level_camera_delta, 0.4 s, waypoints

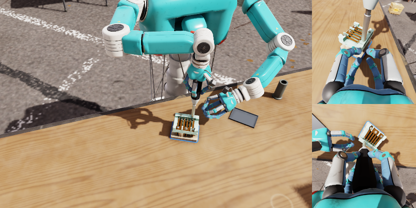R 160 706 744, 1 100 -2, -93 2 36, 27, tips 0 -20 123, 21 0 123, 0 20 122, -19 0 122. L 219 844 762, -87 44 -21, -49 -72 50, 20, tips 0 17 123, 17 0 123, 0 -17 123, -17 0 123. Base. Camera 922, 1 72 69, 100 -1 0

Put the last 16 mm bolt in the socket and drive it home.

R500505499501500500485t501522488i466503478m504467478r531502480 L500499499500500500499t500500500i500500500m500500500r500500501 B500500500
